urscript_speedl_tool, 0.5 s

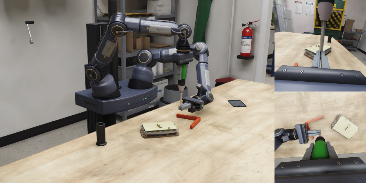R 220 396 1613, -1 100 1, -69 0 -73, 35. L 224 562 1618, -69 0 -72, -72 -1 69, 3. Base. Camera 644, 0 28 96, 100 0 0

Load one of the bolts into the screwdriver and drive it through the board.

speedl(in_tool([0.001, 0.006, -0.007, 0.00, 0.00, 0.00]), a=5) # right
rq_move(255) # right
speedl(in_tool([0.001, 0.000, 0.000, 0.00, 0.00, 0.00]), a=5) # left
rq_move(243) # left
set_base([0.000, 0.000, 0.000])
